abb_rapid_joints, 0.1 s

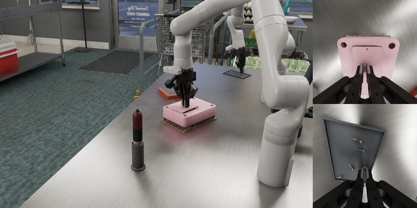R joints -47 48 22 96 -7 49 53, 234 -747 30, -23 6 -97, -27 -96 0, 2. L joints 69 46 54 99 -43 63 -58, 410 44 97, -9 0 -100, 85 -51 -8, 7. Camera 152 1186 579, 29 -87 -39, -95 -32 0
T_ROB_R: MoveAbsJ [-47.4,47.6,21.5,95.9,-7.0,48.5,52.9], vmax, fine, tool0;
T_ROB_R: g_MoveTo 1.7;
T_ROB_L: MoveAbsJ [69.3,45.9,53.8,99.2,-43.2,63.5,-58.4], vmax, fine, tool0;
T_ROB_L: g_MoveTo 6.5;

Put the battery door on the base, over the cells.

T_ROB_R: MoveAbsJ [-47.4,47.7,21.5,95.9,-7.0,48.5,52.9], vmax, fine, tool0;
T_ROB_R: g_MoveTo 0.3;
T_ROB_L: MoveAbsJ [69.1,45.8,53.8,99.4,-43.4,62.6,-57.9], vmax, fine, tool0;
T_ROB_L: g_MoveTo 0.0;
